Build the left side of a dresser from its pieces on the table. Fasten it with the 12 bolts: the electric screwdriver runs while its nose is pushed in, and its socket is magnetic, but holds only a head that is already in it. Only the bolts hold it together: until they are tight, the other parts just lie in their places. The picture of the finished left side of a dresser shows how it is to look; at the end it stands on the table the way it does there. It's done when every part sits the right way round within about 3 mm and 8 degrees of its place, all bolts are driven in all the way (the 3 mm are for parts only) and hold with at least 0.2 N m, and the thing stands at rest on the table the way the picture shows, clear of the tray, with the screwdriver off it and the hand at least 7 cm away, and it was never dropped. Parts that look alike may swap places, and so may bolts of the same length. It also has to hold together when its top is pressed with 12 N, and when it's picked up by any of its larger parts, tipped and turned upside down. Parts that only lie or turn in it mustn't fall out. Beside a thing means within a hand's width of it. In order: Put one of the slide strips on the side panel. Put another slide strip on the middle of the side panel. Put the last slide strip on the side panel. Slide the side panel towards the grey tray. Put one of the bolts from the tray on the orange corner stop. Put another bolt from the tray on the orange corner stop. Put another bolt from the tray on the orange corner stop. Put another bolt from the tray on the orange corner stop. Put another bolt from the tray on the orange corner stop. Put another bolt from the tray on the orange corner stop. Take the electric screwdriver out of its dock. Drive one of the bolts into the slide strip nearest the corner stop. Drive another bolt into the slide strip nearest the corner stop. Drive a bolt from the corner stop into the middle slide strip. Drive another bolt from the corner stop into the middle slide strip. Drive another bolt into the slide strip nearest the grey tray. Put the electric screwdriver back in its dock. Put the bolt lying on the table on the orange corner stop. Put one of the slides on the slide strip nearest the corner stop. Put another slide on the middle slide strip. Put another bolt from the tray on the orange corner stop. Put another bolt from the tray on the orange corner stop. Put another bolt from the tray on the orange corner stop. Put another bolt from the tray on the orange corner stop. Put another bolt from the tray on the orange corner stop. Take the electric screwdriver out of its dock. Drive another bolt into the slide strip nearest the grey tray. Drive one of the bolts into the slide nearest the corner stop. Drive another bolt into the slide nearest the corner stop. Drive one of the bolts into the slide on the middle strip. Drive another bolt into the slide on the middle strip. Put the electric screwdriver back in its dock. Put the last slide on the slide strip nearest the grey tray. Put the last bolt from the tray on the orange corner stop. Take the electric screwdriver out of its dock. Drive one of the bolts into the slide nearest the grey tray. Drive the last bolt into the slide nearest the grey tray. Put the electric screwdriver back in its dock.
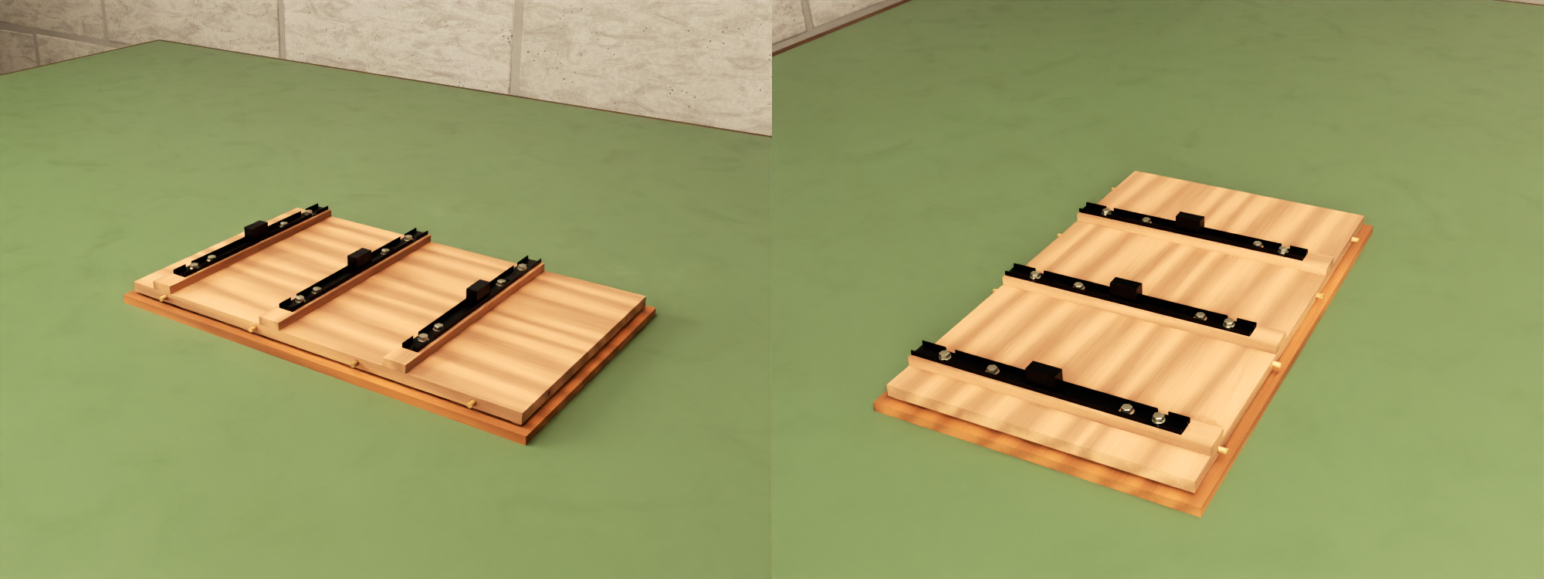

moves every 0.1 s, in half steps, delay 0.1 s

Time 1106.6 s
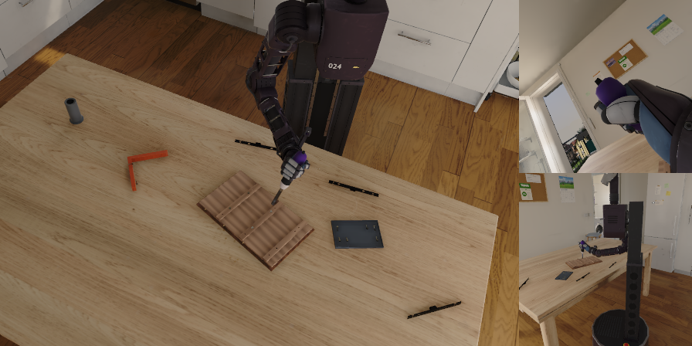C552 R549750444559490420427450453000t531555585i516528561m505527561r493524557l481527549e517758549

R502482500e500484500
R502466500e500466500
R502452498e498448498
R502444498m499511485e498440500
R502442500e500440500
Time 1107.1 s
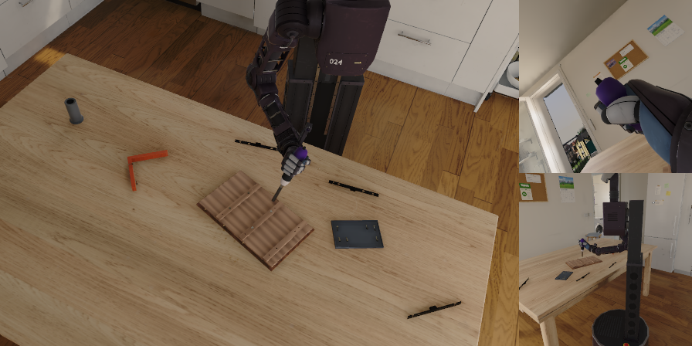C552 R549744444559490420427450453000t530555585i516528561m505527561r493524557l481527549e517752549

R502448500e500442500
R502462500m500511485l502509492e500456500
Rr498512489
hold
hold
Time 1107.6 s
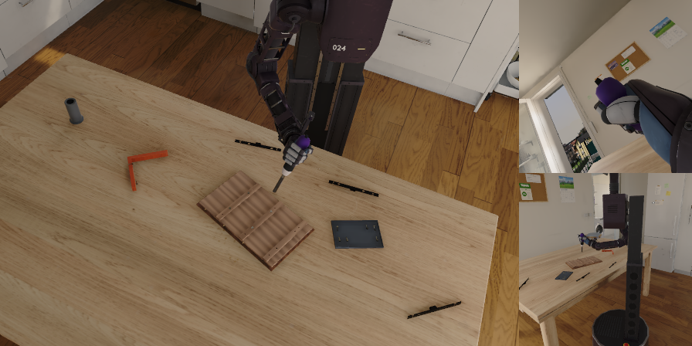C552 R549734444559490420427450453000t530555585i516528561m504527561r493524557l481527549e517742549

hold
Rm501511485r499512490
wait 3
Rt498506497
hold
hold
R496502502504498504500m500511485
R485510507509494511500
R471520512517486519500
